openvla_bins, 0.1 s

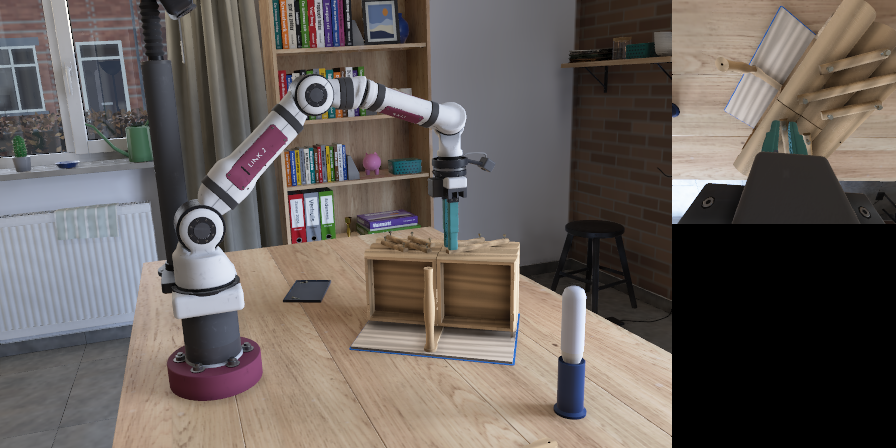R 232 37 1202, 6 97 23, -18 -22 96, 12. Camera 523, -6 -97 -23

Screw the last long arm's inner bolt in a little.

128 127 128 126 99 121 40
